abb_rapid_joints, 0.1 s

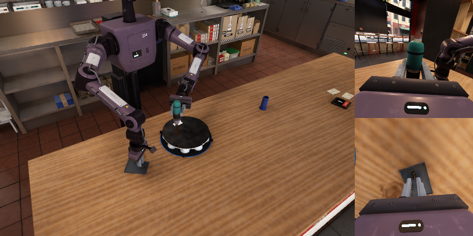R joints 87 44 -115 63 -65 11 -93, 557 -375 36, -2 2 -100, 42 -91 -2, 13. L joints 70 20 -98 84 22 -7 -107, 617 -176 284, 56 -82 4, -83 -56 1, 36. Torso joints 717. Base. Camera 1197 -748 928, -55 54 -64, 70 71 0
T_ROB_R: MoveAbsJ [87.3,44.4,-115.0,63.4,-65.2,11.2,-93.2], vmax, fine, tool0;
T_ROB_R: g_MoveTo 12.9;
T_ROB_L: MoveAbsJ [70.3,20.0,-98.1,84.4,21.6,-6.6,-107.0], vmax, fine, tool0;
T_ROB_L: g_MoveTo 35.7;
Set_torso [716.7];
Set_base [0.0,0.0,0.0];

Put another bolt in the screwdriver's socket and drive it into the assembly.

T_ROB_R: MoveAbsJ [85.4,43.3,-115.1,61.5,-63.6,11.4,-93.4], vmax, fine, tool0;
T_ROB_R: g_MoveTo 22.9;
T_ROB_L: MoveAbsJ [70.3,20.0,-98.1,84.5,21.7,-6.6,-107.1], vmax, fine, tool0;
T_ROB_L: g_MoveTo 1.0;
